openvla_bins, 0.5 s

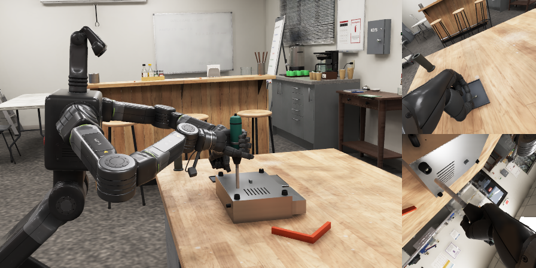R 169 50 1343, 94 11 -32, 32 1 95, 0, tips 37 64 102, 19 34 73, 6 33 73, -9 28 70, -20 27 69. L 114 165 1868, 31 92 24, 27 15 -95, 0, tips 18 -40 104, 19 -54 105, 7 -44 68, -10 -40 61, -21 -39 55. Base. Camera 1303, -4 -98 -19

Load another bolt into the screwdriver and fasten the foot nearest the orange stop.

128 128 128 128 128 128 0 127 129 128 128 128 128 128 128 128 128 128 128 128 128 128 132 146 133 132 128 113 0 128 130 129 128 126 129 128 128 131 128 128 131 128 128 130 128 128 128
